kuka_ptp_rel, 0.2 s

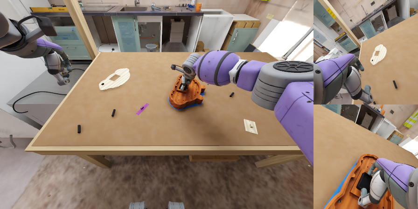R joints 113 23 -102 57 63 -57 72, 700 -166 800, -8 9 -99, 91 -39 -11, 27, tips 17 18 107, 16 77 108, 6 44 64, -10 42 57. L joints 112 71 -61 127 64 -98 68, 479 290 1033, 0 0 -100, -94 -35 0, 30, tips 16 -15 107, 16 -78 108, 6 -44 74, -10 -40 66. Torso joints 372. Base. Head 0 50. Camera 180 0 1247, 64 0 -76, 0 -100 0

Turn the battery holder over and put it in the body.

R: GRIP(12.3)
R: SET_thumb({thumb_x -1.0, thumb_y 0.1, thumb_z 0.0})
L: GRIP(29.9)
